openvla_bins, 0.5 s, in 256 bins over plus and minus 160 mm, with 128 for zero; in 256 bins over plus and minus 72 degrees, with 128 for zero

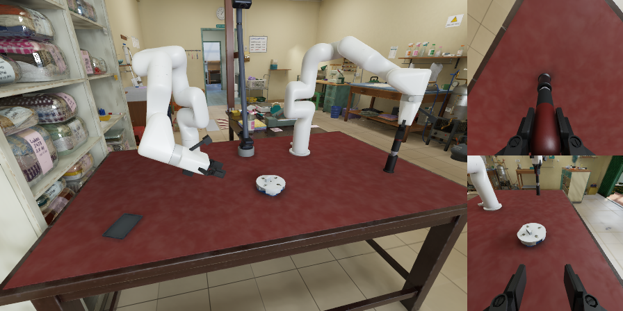R -59 51 795, 88 32 35, 21 39 -90, 54. L 790 -107 1004, 1 92 40, -63 32 -71, 30. Camera 527, -2 -91 -41

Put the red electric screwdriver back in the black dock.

128 128 128 128 128 128 156 128 137 132 128 128 128 0
